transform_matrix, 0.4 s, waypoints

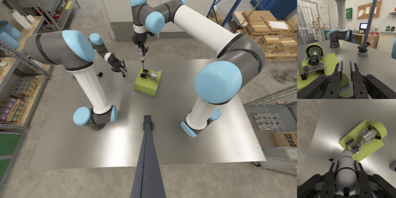R 485 23 322, -1 0 -100, -87 -50 1, 34. L 418 179 202, -71 -70 -8, -71 71 0, 17. Camera -102 -2 840, 39 -1 -92, -3 -100 0
right matrix: 0.497 -0.868 -0.007 0.485 -0.868 -0.497 -0.004 0.023 0.000 0.008 -1.000 0.322; gripper: 0.034
left matrix: -0.060 -0.706 -0.706 0.418 -0.058 0.708 -0.704 0.179 0.996 -0.001 -0.084 0.202; gripper: 0.017

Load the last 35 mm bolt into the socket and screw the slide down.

right matrix: 0.497 -0.867 -0.006 0.485 -0.867 -0.497 -0.004 0.023 0.000 0.008 -1.000 0.319; gripper: 0.025
left matrix: -0.059 -0.706 -0.706 0.418 -0.058 0.708 -0.704 0.179 0.997 -0.001 -0.083 0.202
